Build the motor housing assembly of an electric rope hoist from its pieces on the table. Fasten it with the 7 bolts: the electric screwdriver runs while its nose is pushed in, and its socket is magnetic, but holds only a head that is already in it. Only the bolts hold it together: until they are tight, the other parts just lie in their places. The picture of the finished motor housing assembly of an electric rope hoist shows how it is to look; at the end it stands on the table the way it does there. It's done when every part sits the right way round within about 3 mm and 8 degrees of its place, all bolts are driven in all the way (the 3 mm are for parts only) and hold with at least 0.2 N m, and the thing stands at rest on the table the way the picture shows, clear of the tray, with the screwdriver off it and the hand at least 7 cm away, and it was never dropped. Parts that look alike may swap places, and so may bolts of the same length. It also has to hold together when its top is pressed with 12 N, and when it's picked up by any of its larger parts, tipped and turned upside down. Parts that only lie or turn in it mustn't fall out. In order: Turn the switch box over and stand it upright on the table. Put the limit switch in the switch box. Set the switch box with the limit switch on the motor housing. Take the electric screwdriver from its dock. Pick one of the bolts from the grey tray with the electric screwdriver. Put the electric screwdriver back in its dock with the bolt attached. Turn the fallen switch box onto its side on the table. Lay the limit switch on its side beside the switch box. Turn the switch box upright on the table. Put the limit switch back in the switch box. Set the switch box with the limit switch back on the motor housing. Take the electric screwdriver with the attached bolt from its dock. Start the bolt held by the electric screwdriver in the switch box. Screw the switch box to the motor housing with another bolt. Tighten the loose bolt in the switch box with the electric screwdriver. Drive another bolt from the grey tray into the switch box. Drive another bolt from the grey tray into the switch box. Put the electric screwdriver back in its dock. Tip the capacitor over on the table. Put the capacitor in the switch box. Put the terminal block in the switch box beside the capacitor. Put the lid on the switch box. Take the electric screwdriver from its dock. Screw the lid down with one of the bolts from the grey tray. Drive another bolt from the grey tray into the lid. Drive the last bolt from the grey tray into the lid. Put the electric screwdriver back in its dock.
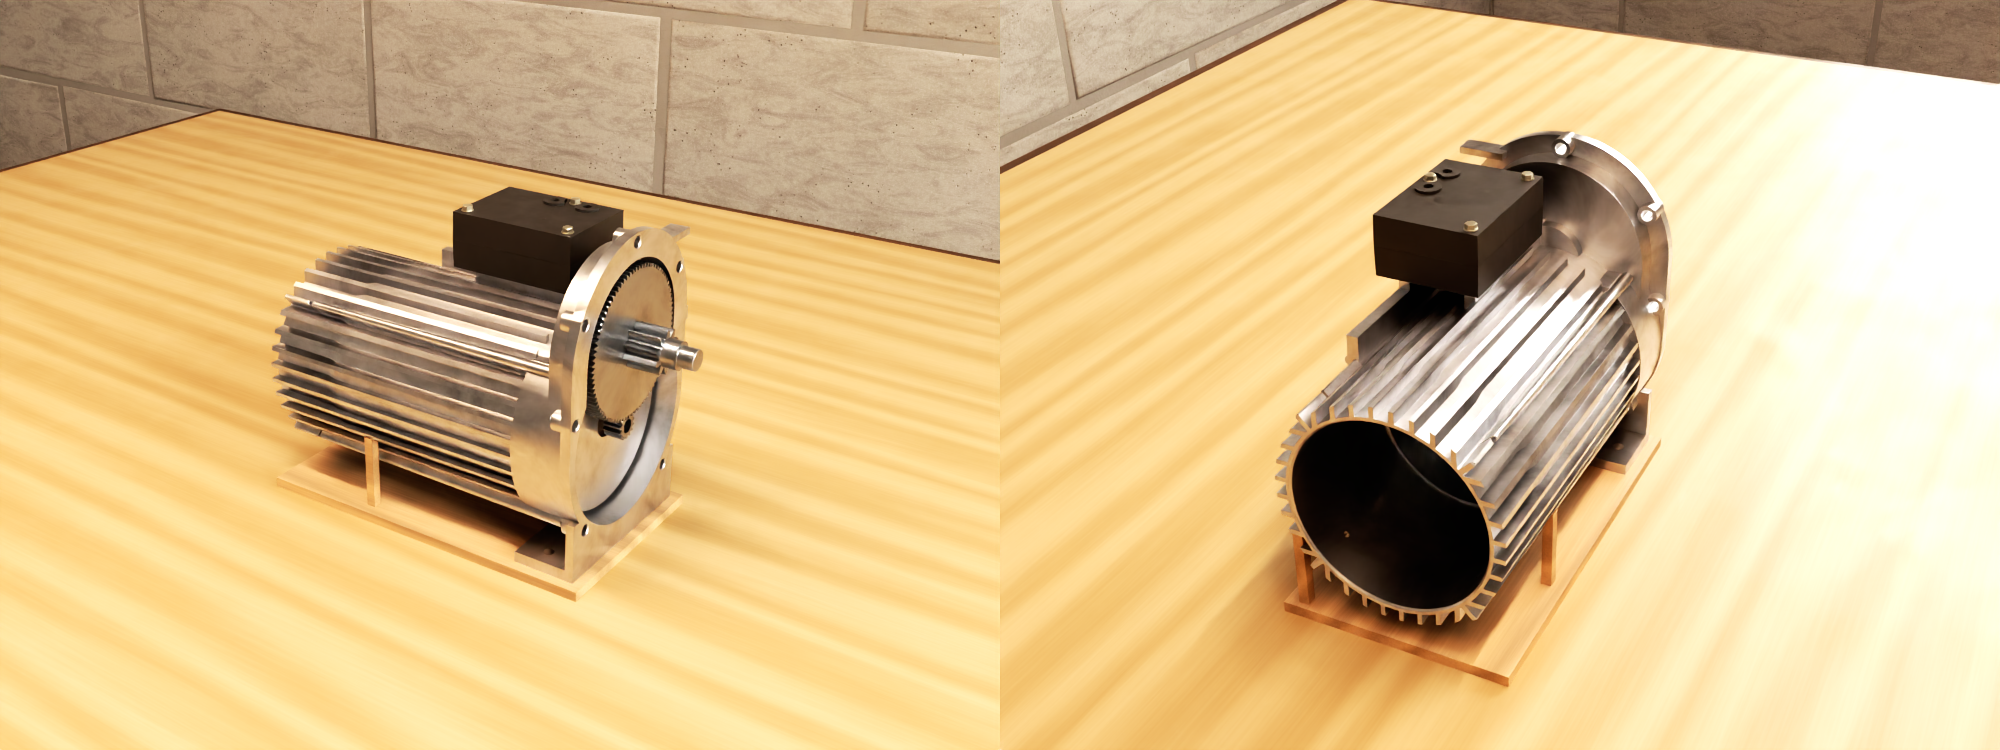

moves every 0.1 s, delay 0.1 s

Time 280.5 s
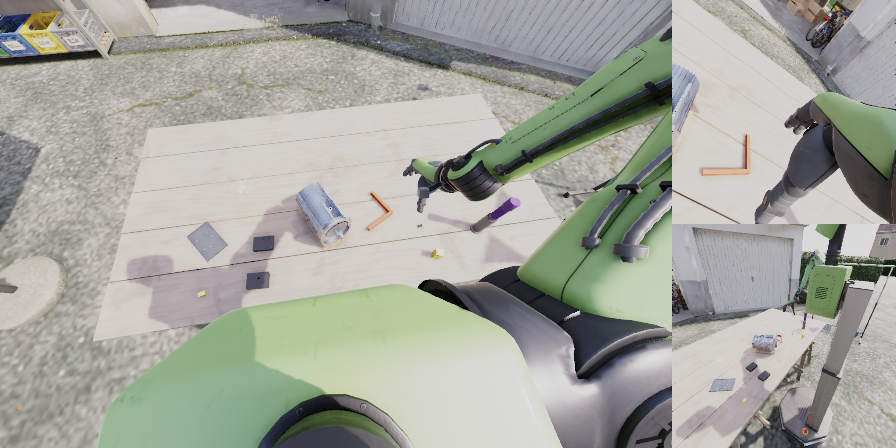C566 R551630334498600502485498599096t515488623i521606624m504606625r487607622e594519305 E491566

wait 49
E499500
E486495
E459484
E426470
E398459
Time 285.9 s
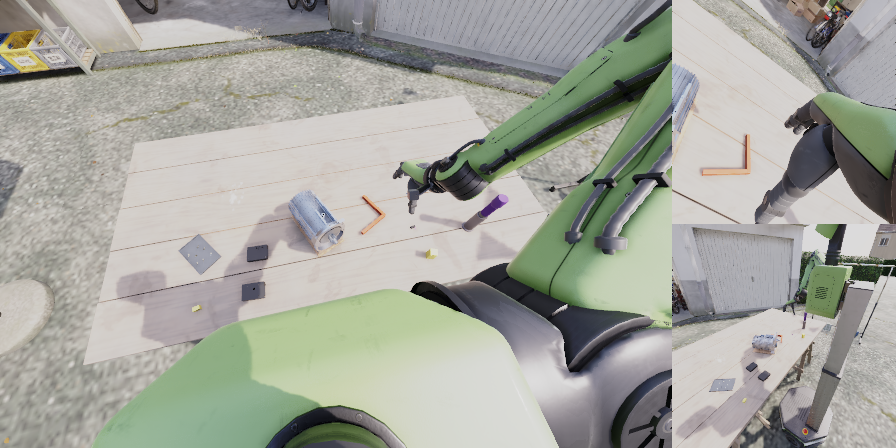C564 R541631338498600502475498597096t515488623i521606624m504606625r487607622e587520313 E486563

E386455
E392457
E417467
E451480
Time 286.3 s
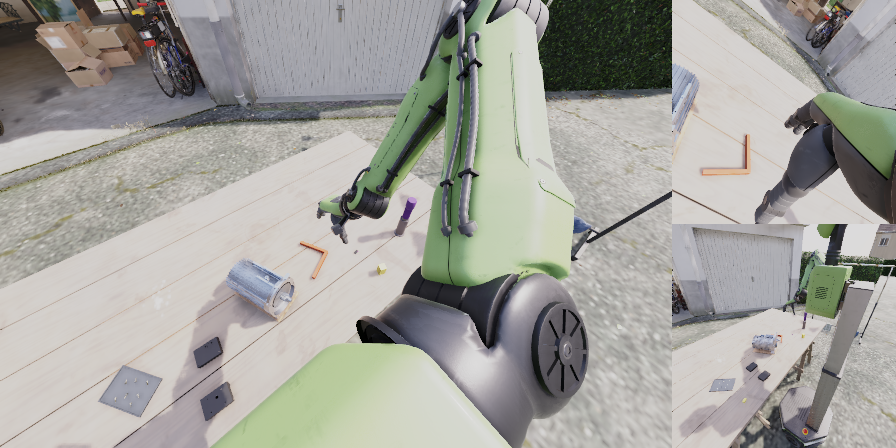C553 R489634343497600500434498575096t515488623i521606624m504606625r487607622e541523342 E459553

hold
hold
hold
hold
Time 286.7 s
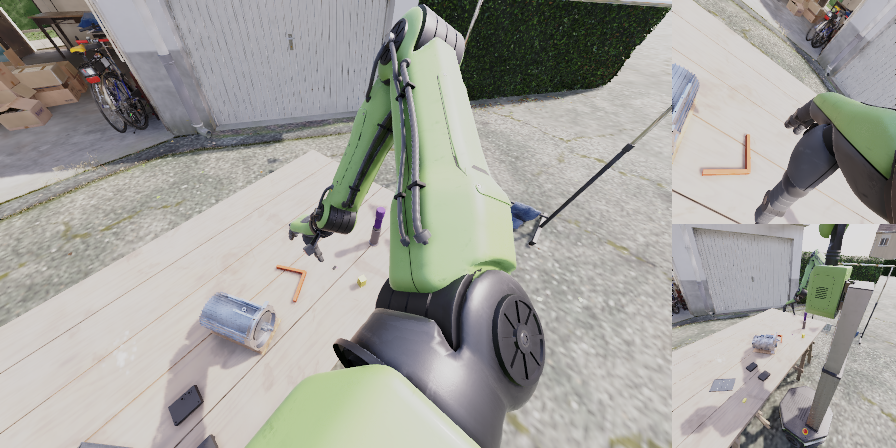C550 R476635341497600500426498567096t515488623i521606624m504606625r487607622e528524345 E452550

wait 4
R500499501
R501497510503501501500
R502495520506503503500
R506492530508504504500
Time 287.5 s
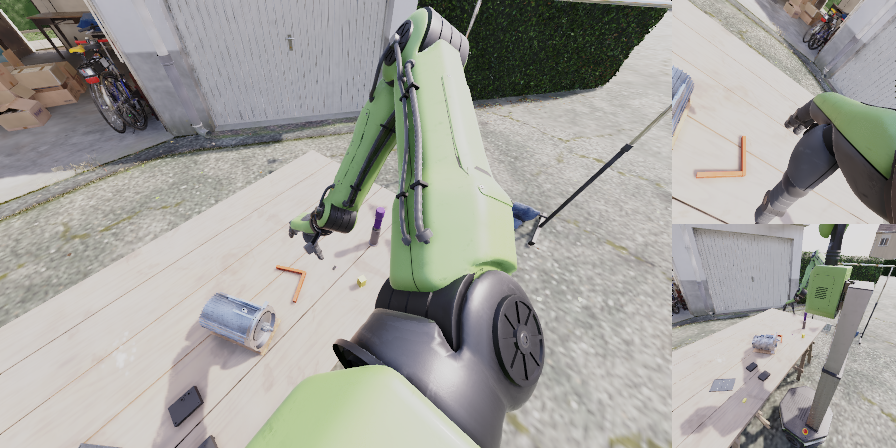C550 R476634344496600503427495568096t515488623i521606624m504606625r487607622e530524345 E452550

R510490537510505505500
R514490540511506504500
R516491540511507503500
R517492539510508503500
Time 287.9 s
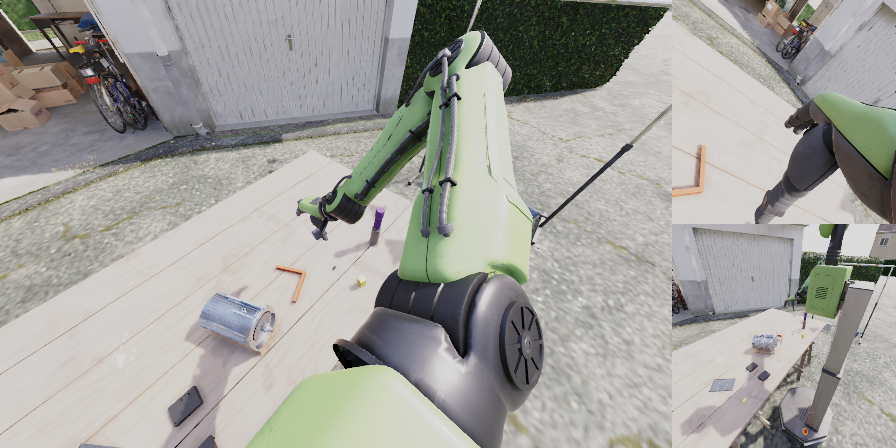C550 R481631361491598518433480572096t515488623i521606624m504606625r487607622e546530344 E452550

R519493538510509502500
R524496536509509501500
R528499534509510501500
R532504530507510500500
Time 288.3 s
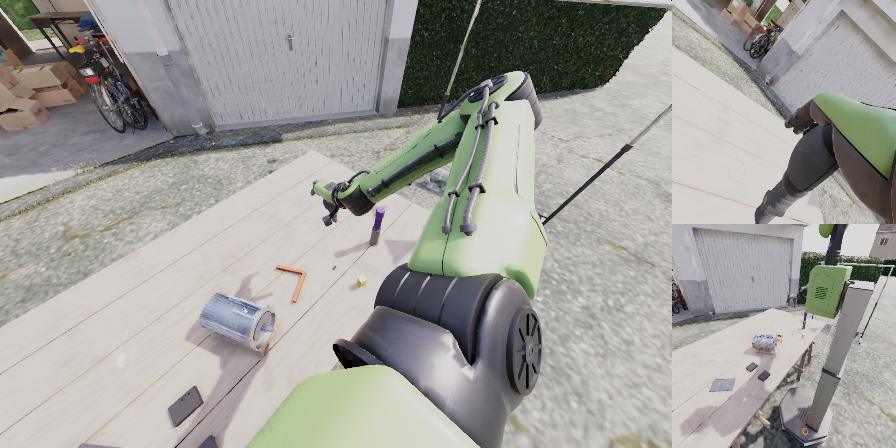C550 R490628378491594533444468576096t515488623i521606624m504606625r487607622e563540340 E452550

R533509527506511499500
R532513523505511498500
R530518519503511498500
R529523513501511498500
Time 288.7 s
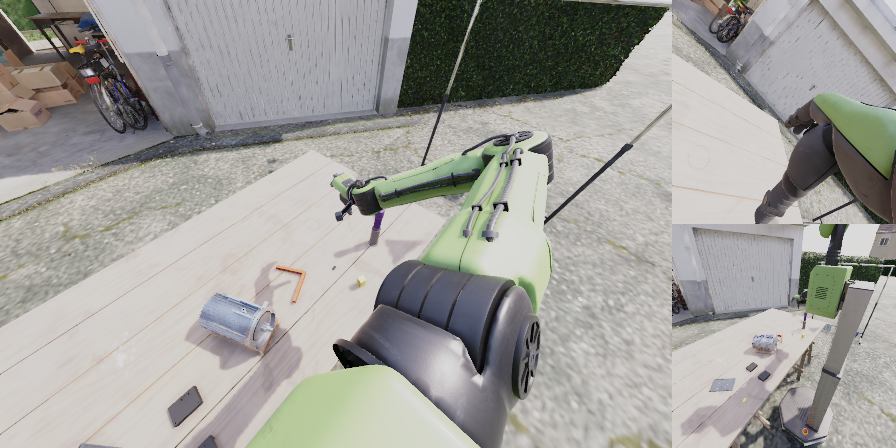C550 R504633390499591542456462582096t515488623i521606624m504606625r487607622e576558332 E452550

R527528508500510497500
R522532502498509497500
R517535497496508497500
R510539493494507497500
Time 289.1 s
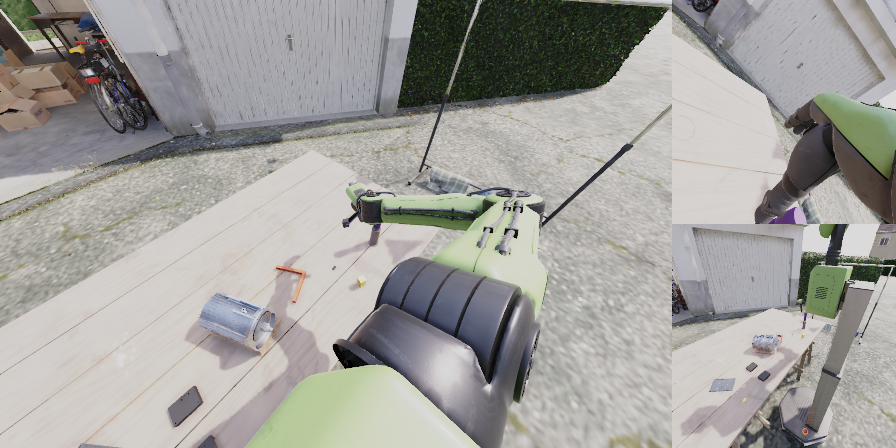C550 R516647393509592539467466588096t515488623i521606624m504606625r487607622e581580321 E452550

R504542489493506497500
R499542485492505497500
R495539483492503498500
R490537480491502499500
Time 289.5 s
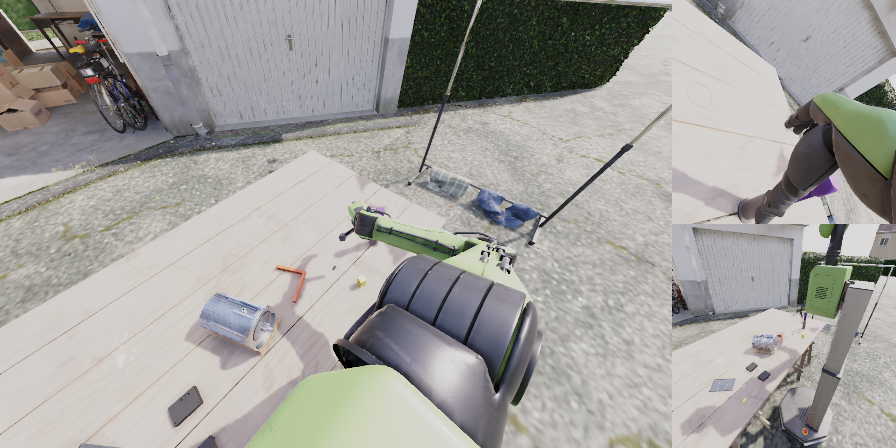C550 R518665387516595527474477594096t515488623i521606624m504606625r487607622e576603310 E452550

R486536478491501499500
R482533477491500499500
R480530478492499499500
R482524481493499500500
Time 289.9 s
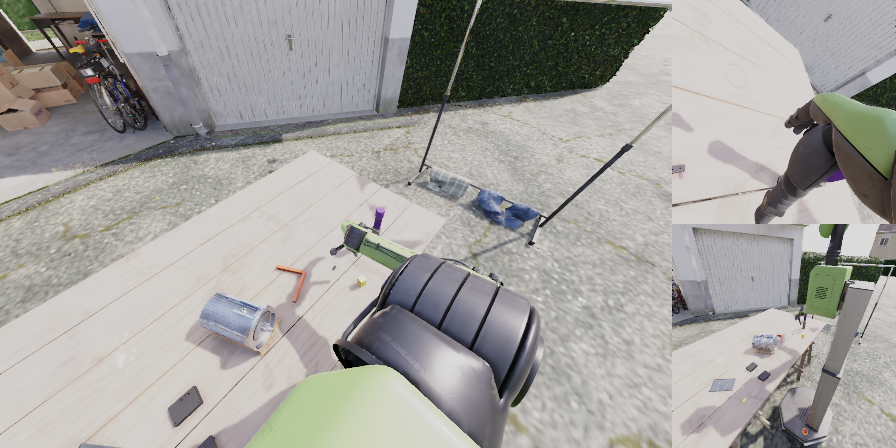C550 R511681377517597514474491596096t515488623i521606624m504606625r487607622e566617301 E452550

R486517485495499500500
R492509492497499500500
hold
hold
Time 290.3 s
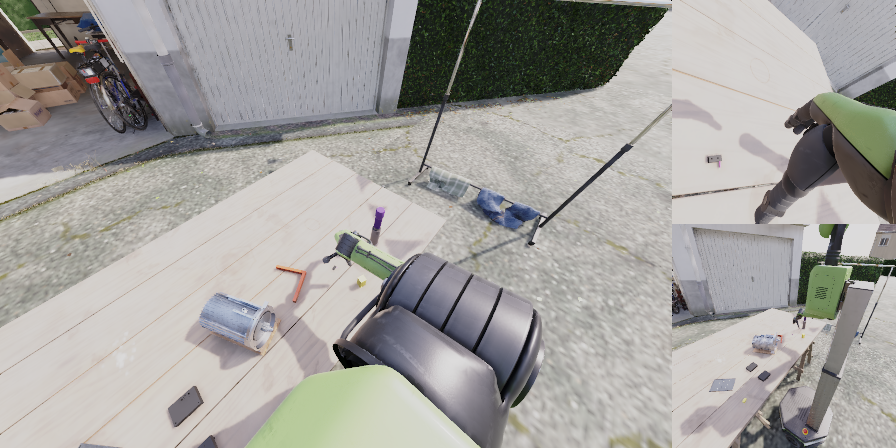C550 R507687372518598508473497596096t515488623i521606624m504606625r487607622e559623297 E452550

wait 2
R500502500
R500509500e500509500
R499516500e501518500
R500520500e501522500
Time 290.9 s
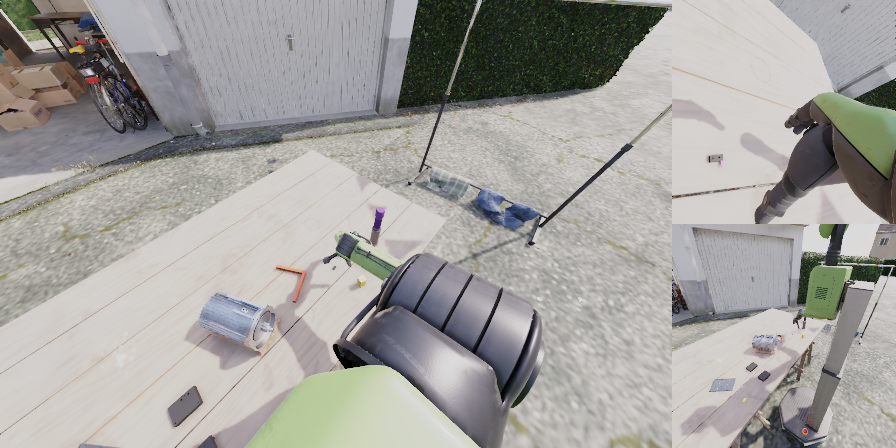C550 R507688372517598508473497596096t515488623i521606624m504606625r487607622e559623297 E452550

R500519500e501520500
R500513499
R500505499
hold
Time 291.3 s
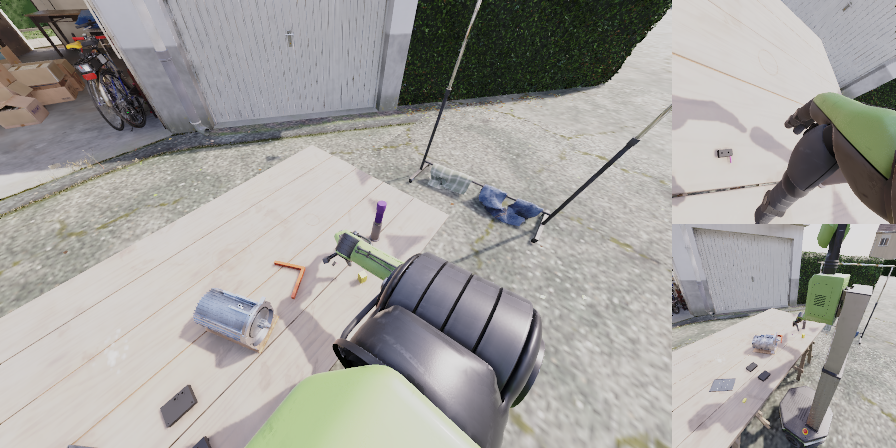C550 R506687371517598508473497596096t515488623i521606624m504606625r487607622e559623297 E452550

hold
hold
hold
hold
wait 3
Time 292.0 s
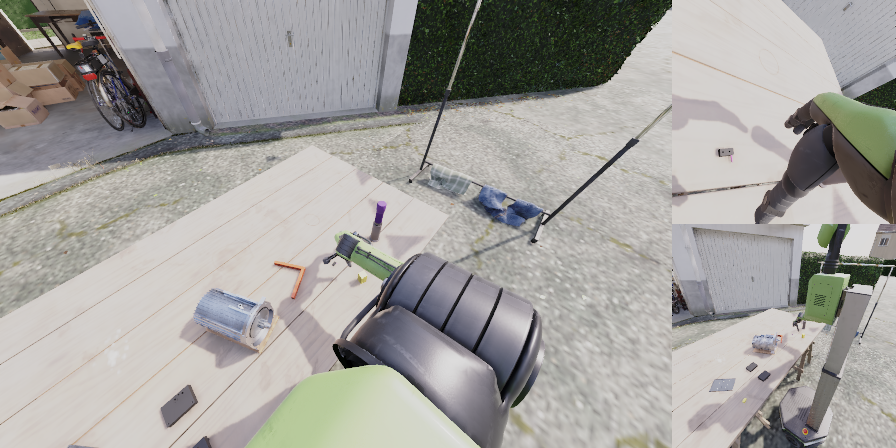C550 R507688371517598508473497596096t515488623i521606624m504606625r487607622e559624297 E452550

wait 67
Rt500501500i500499500m500499500r500499500
R501495504502500501500t500509501i500491501m500491500r500491500
R503487509504499502500t500512501i500487501m500488500r500488500
R504478514507498503500t500515501i500487501m500488500r500488500
R504471519509497504500t500513500i500488500m500488500r500488500
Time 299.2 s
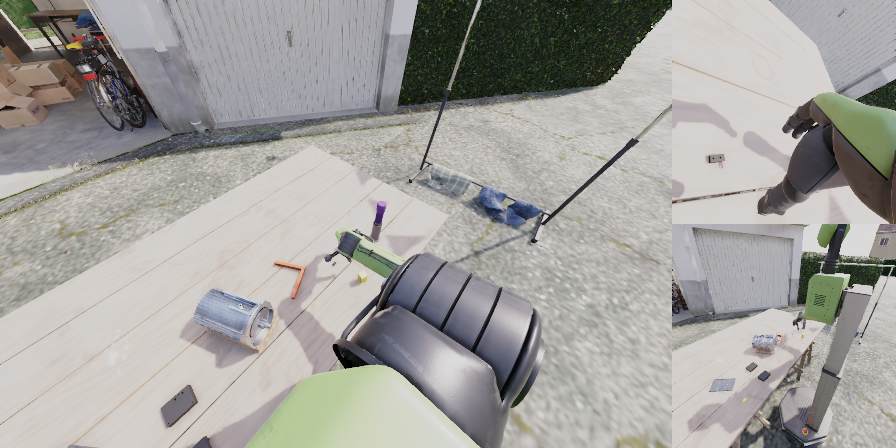C550 R508684374515598512472492596081t515499624i521594625m504596625r488596622e561622298 E452550

R502466520510495505500t500512500i500489500m500488500r500488500
R499463519510494505500t500506500i500491500m500489500r500489500
R496462517509493505500t500505500i500496500m500495500r500495500
R493462513509492506500t500501500i500499500m500500499r500497500
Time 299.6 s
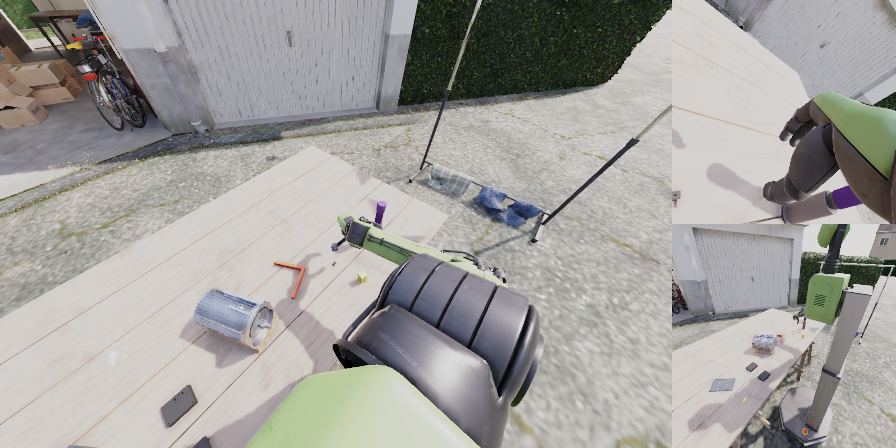C550 R507669383507596528466476591055t515511624i521581626m504581625r488582622e570613304 E452550

R489462508507491506500t500509499i500495499m500498499
R485461503506489506500t501517498i500490499m500495500
R481463498505488506500t501521497i500488499m500493500
R479465494503487506500t500494501i500504501m500500501
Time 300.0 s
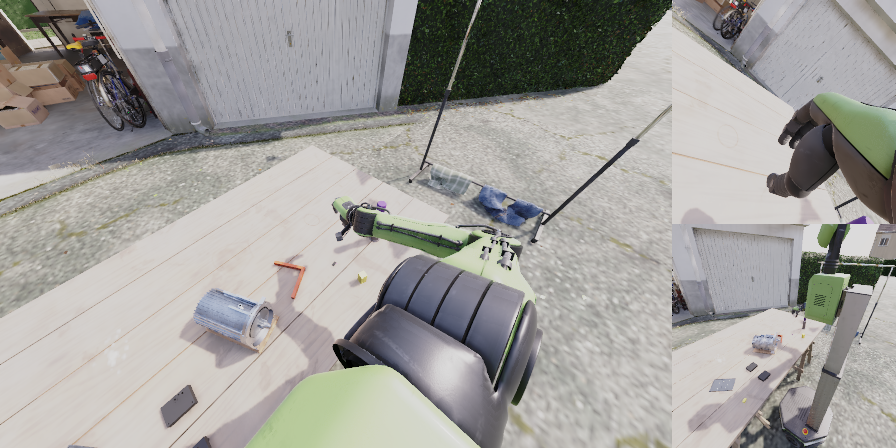C550 R501651386493592538455463581036t516524623i521573625m504578625r488580622e578599312 E452550

R477469490502487506500i500508501
R475472485500486505500
R475476480498485505500m500501500
R476480476497485504500
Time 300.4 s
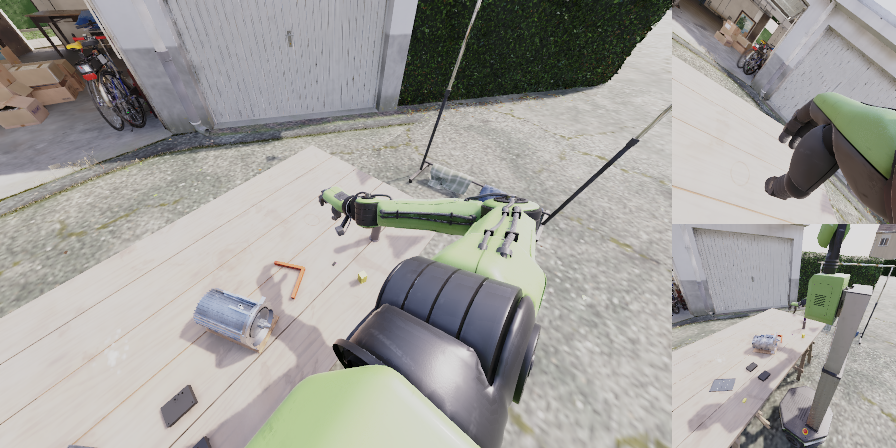C550 R490638380477590536443457570048t515516625i521579626m504579626r488580622e581583320 E452550

R479484476497488503500
R484489480497490502500
R491494487497493501500
R496498495
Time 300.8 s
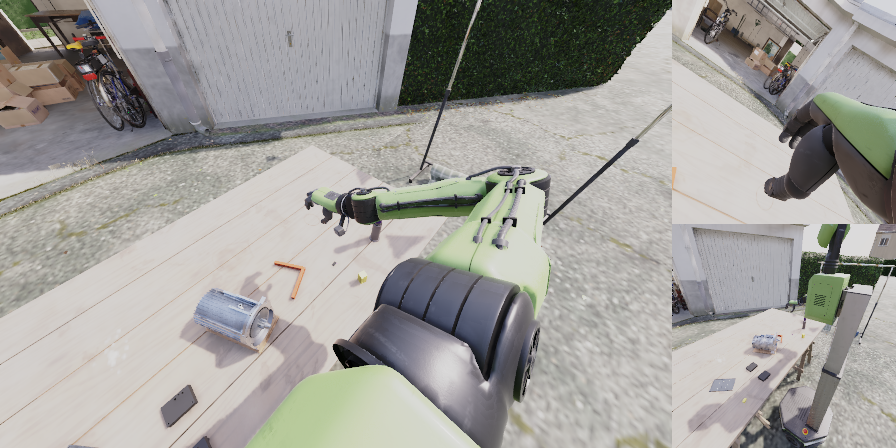C550 R482632370468591527433458561049t515515625i521579626m504579626r488580622e581571326 E452550

R499499499
hold
hold
hold
B499500504
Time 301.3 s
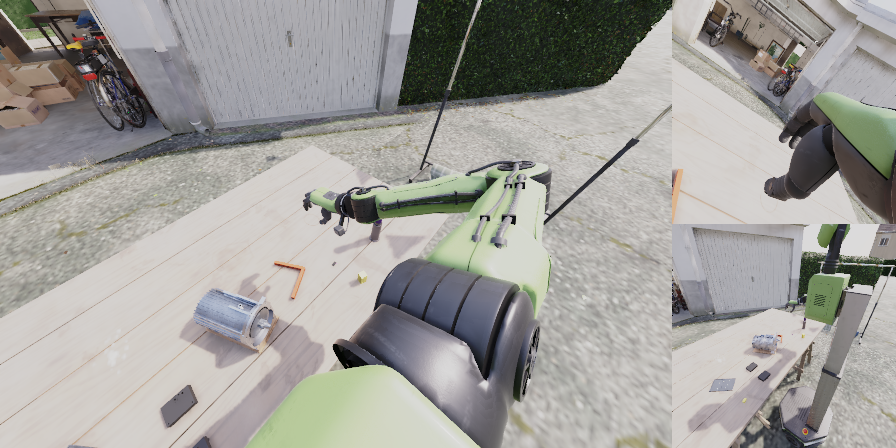C550 R482632370468591526432458561049t515515625i521579626m504579625r488580622e580569327 E452550

R498499499500499500500 B497500510
R496497496500498501500 B495500517
R494496494501497501500 B493500524
R494496494501496501500 B491500532
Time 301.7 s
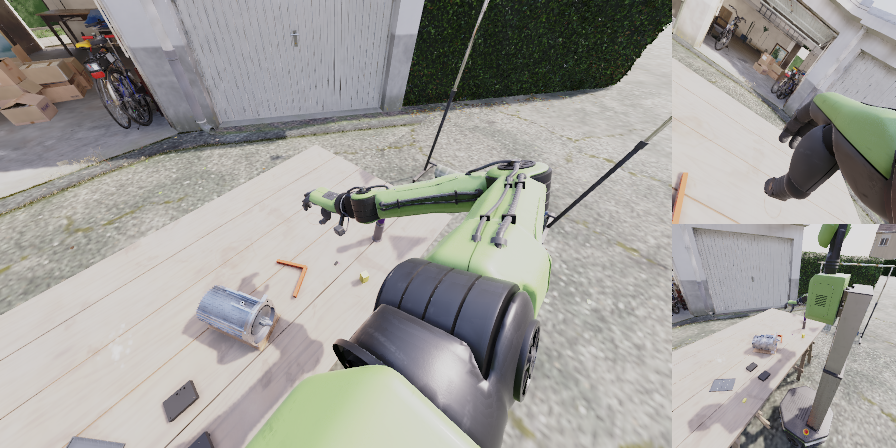C550 R481631369467591526432458560049t515515625i521579626m504579626r488580622e580568327 E452550

R493495494500496501500 B488500539
R493495494500497501500 B486499544
R494496493501497501500 B485499550
R495496494501497501500 B484499555
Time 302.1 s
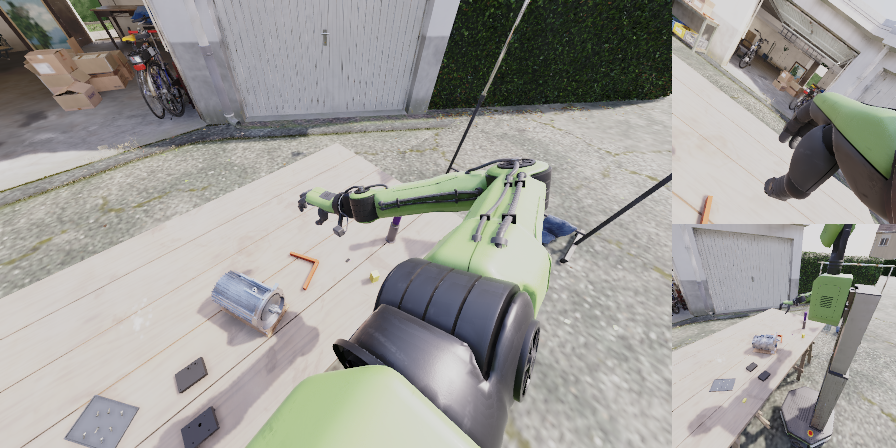C550 R478629366464590524429457556049t515515625i521579626m504579626r488580622e580568327 E452550

R496496495500497501500 B482499559
R496496495500497501500 B480499564
R497496495500497501500 B479499569
R496496495500498501500 B478498574
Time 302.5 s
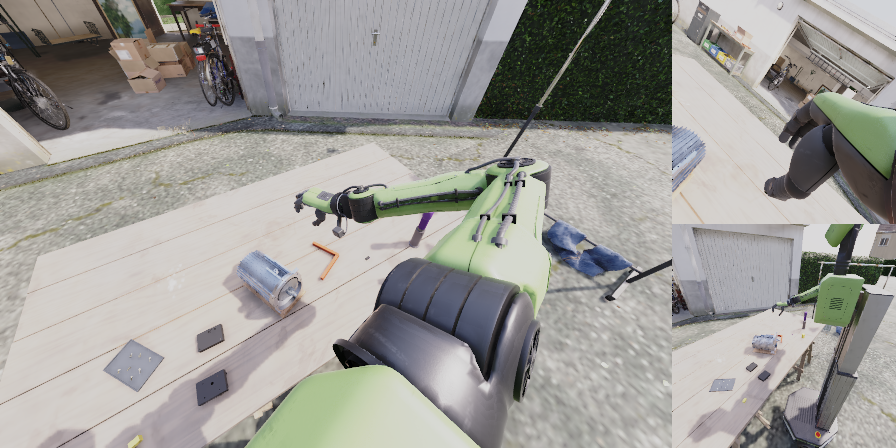C550 R476628364462589523427455552049t515515625i521579626m504579625r488580622e580568327 E452550

R496497495500498501500 B478498577
R497498496500498500500 B477498577
R498499498 B476498579
R499498498500499500500 B475498581
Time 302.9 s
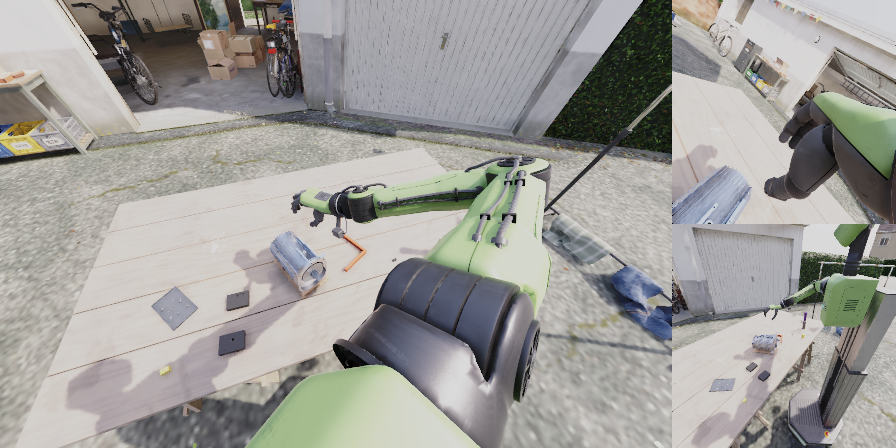C550 R475626362460589522426455550049t515515625i521579626m504579625r488580622e580567328 E452550

R499498498 B475498582
R500499499500499501500 B475498582
B476498581
R500500500 B476498580
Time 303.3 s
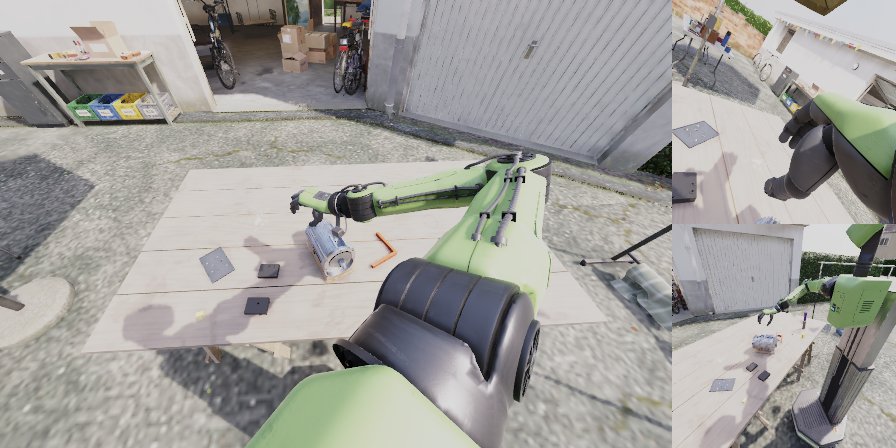C550 R474626361460589521425455549049t515515625i521579626m504579625r488580622e579566328 E452550

R500500500 B476498579
R500500501500501500500 B477498577
R501501502 B478498573
R502502503500501499500 B479498570
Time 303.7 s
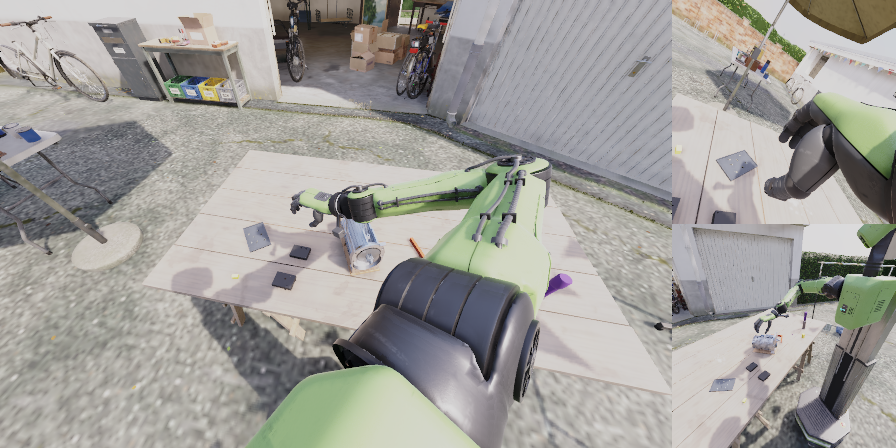C550 R474626362460589522426454549049t515515625i521579626m504579626r488580622e579567328 E452550

R502503503500502499500 B480498566
R502503503 B481498562
R503502504500502500500 B483498557
R504502504500503500500 B485499551
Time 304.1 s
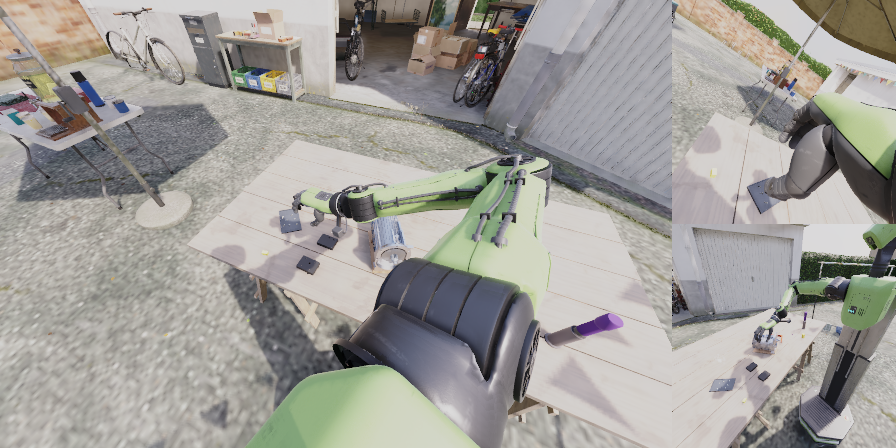C550 R475626363461589522426455551049t515515625i521579626m504579626r488580622e579567328 E452550

R504503504500503499500 B486499545
R504504505500503499500 B488499541
R504504506500503499500 B490499535
R504504506500503499500 B492499527
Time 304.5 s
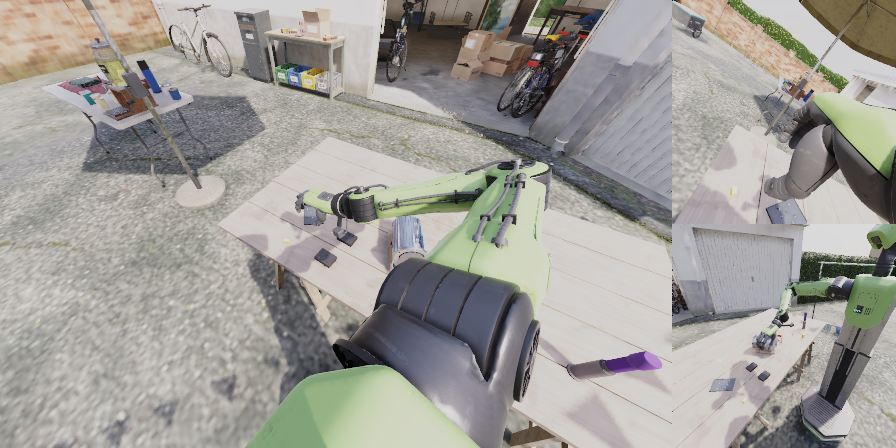C550 R477628365462590524428456554049t515515625i521579626m504579625r488580622e580569327 E452550

R505504506499503499500 B494499520
R506504506499503499500 B496499514
R506504505500503499500 B498499508
R506504505500503499500
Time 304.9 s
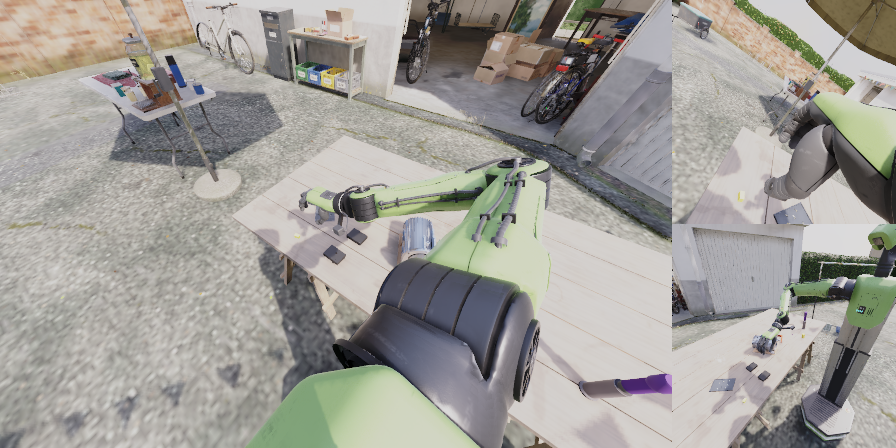C550 R479630368465590525430457557049t515515625i521579626m504579625r488580622e580568328 E452550

R505503504500503499500
R504502503
R502501501500501500500
R501500500
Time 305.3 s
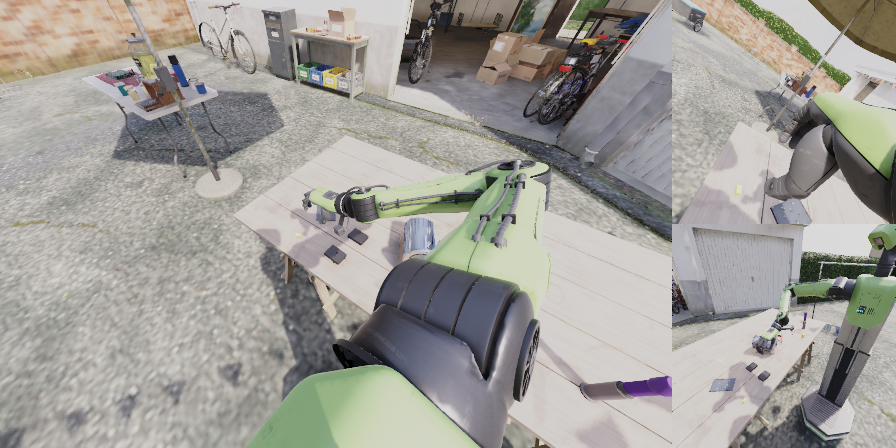C550 R482632370467591526432458560049t515515625i521579626m504579625r488580622e580569327 E452550

hold
hold
hold
R500500500
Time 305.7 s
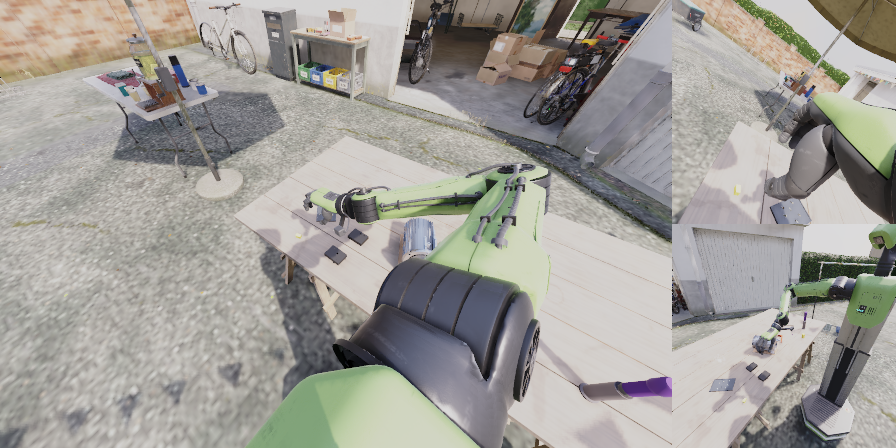C550 R482632370467591526432458560049t515515625i521579626m504579625r488580622e580570326 E452550

B500500500
hold
R500500501
R505503507502503499500
R511507515505506497500
R517512521507509495500
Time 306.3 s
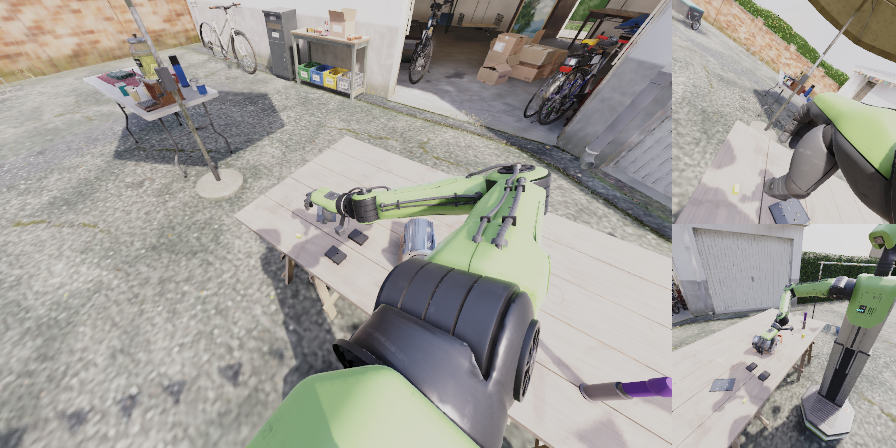C550 R483633371469591528433458561049t515515625i521579626m504579626r488580622e581571326 E452550

R521516524507511493500
R521520521506511492500
R519523516504511491500
R517527511502511491500
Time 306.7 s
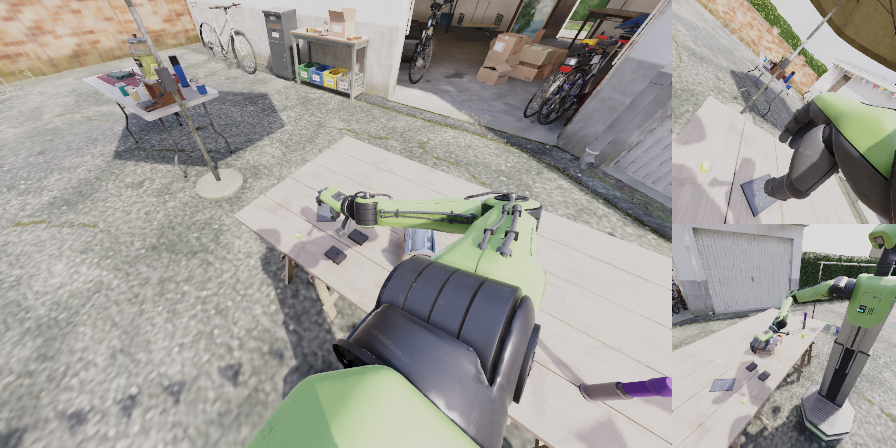C550 R492640382482590541439458567049t515515625i521579626m504579625r488580622e581585319 E452550

R515531507500510490500
R513533502498508489500
R510533497496507489500
R506534493495506489500
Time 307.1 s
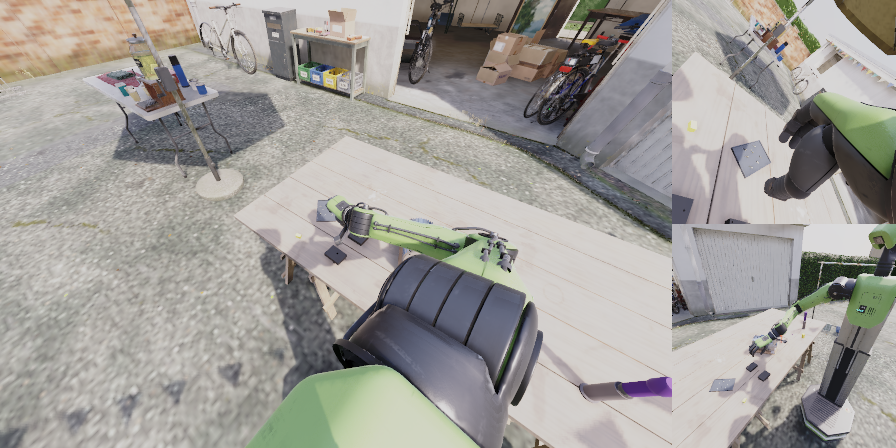C550 R500653385502591542443466575049t515515625i521579626m504579625r488580622e575603310 E452550

R501535490493504490500
R495535485491503490500
R492534481490501490500
R490527482491499492500
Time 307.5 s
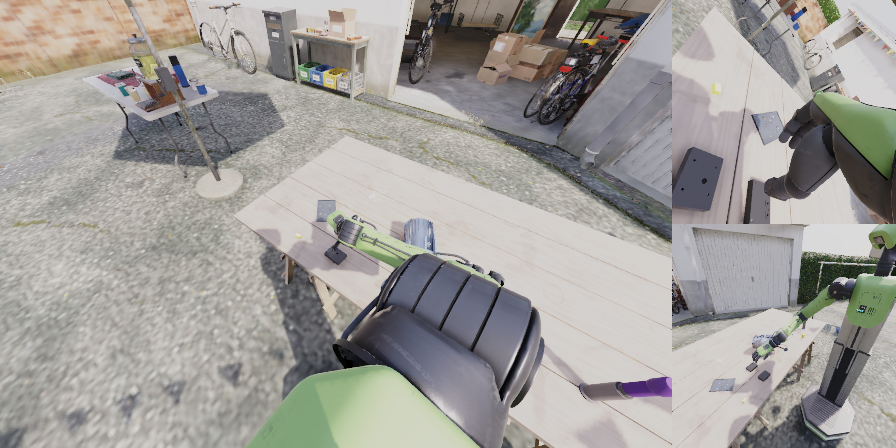C550 R501669380520593532445484582049t515515625i521579626m504579625r488580622e564618302 E452550

R491519485493499495500
R495510491
hold
R500501500
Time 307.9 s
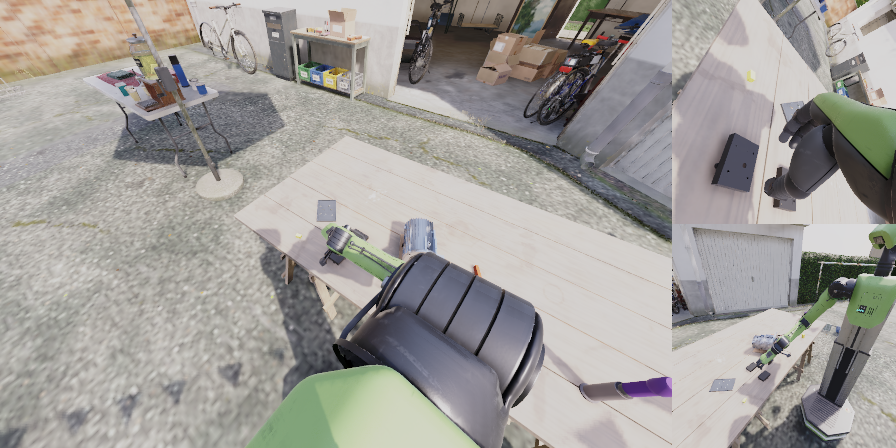C550 R498678374527594523443497582049t515515625i521579626m504579625r488580622e556624298 E452550

hold
hold
hold
hold
hold
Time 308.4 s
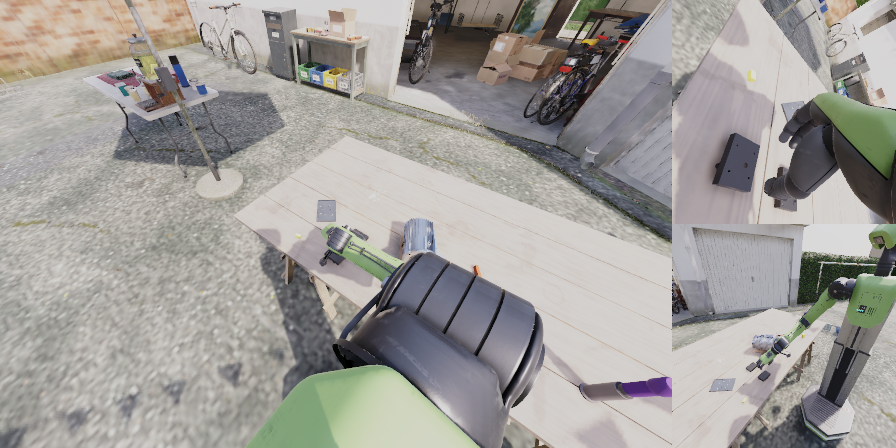C550 R498678374527594523443496582049t515515625i521579626m504579625r488580622e556624298 E452550

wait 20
Rt500498500i500502500m500499499
Rt500492501i499509501m500487493r500493498
Rt499483500i496518500m501471477r501473486
Rt500478499i495522498m502469459r502464466
Rt500482498i496516497m501481464r502472453
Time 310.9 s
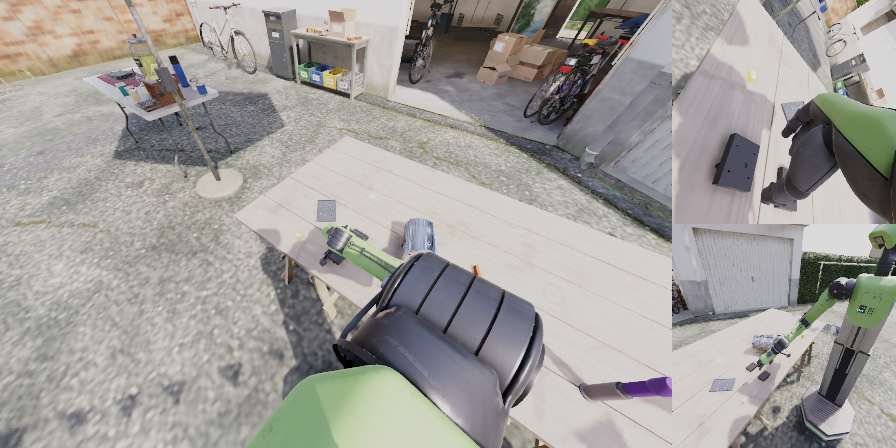C550 R498678374527594523443496582057t515502625i518594626m505555608r488559612e556624298 E452550

Rr502488465
Rt500496499m501498493
Rm501500494r500500494
Rr500501496
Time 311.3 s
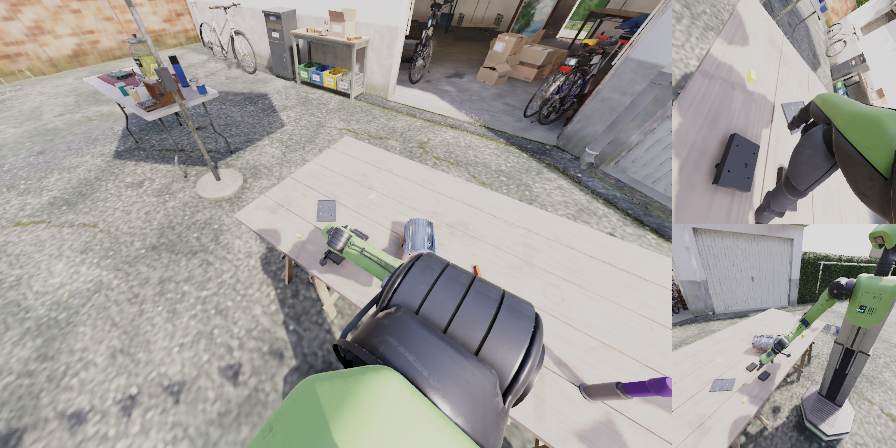C550 R498678374527594523443496582071t515488623i516605624m506543578r490539570e556624298 E452550

hold
hold
R500500499500499499500t500504501i499497501
R500501497501496499500
R500502495502493498500
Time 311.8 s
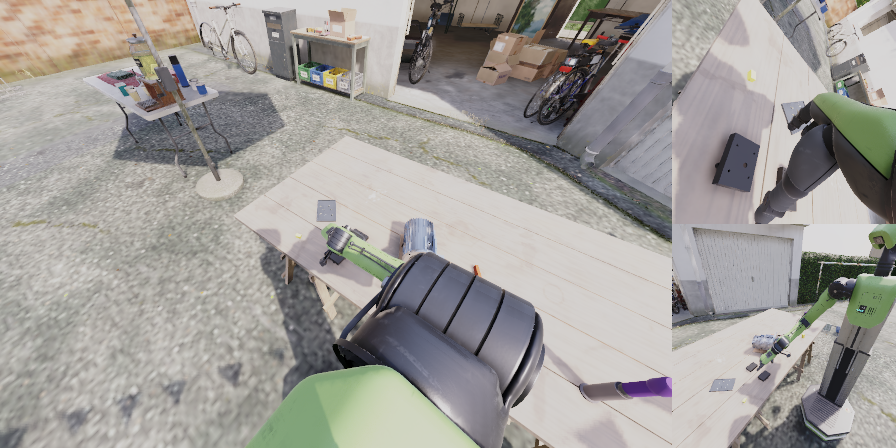C550 R498678374527593523443497582070t515489623i515605624m507544575r490540566e556624298 E452550

R500502493503489497500
R500503491504486497500
R500503489505485497500
R500503487505484496500
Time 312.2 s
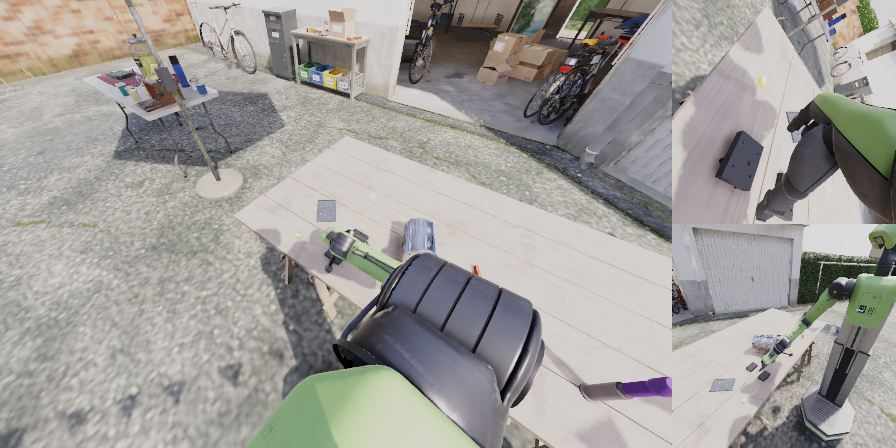C550 R498679371527591531430496572066t515492624i515602625m507544575r490540566e559624295 E452550

R499502487505484496500
R499502487505485497500
R499502487505485497500
R499501486506485497500
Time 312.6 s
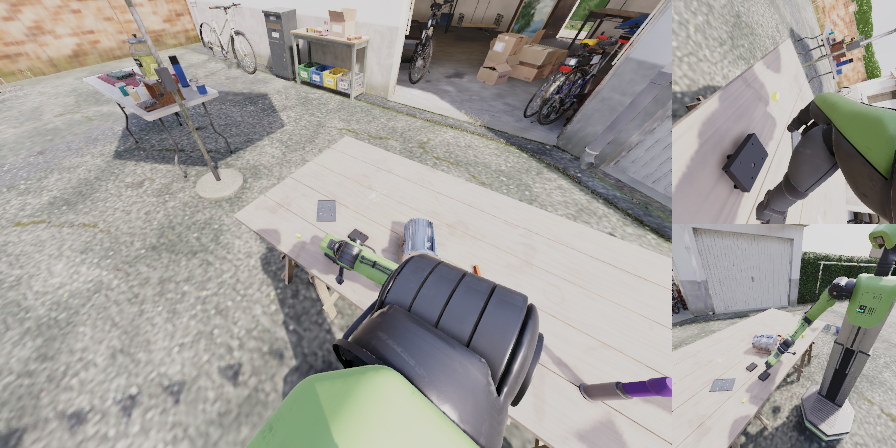C550 R498680366523587544415495553066t515492624i515602625m507544575r490540566e565622291 E452550

R499501485506484497500
R499500484506485497500
R499499483506485498500
R500498483507485498500
